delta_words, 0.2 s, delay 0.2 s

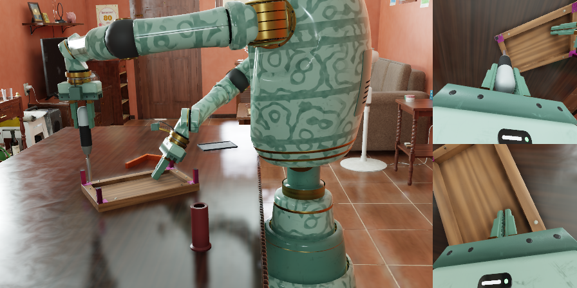R -207 457 1355, -55 81 -19, -31 1 95, 4. L -388 260 1251, 0 100 2, 100 0 -7, 32. Base. Camera 483, -1 26 97, 100 3 0

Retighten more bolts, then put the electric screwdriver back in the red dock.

R down 2 tipaway 0 open 3 L up 1 close 9 B500500500
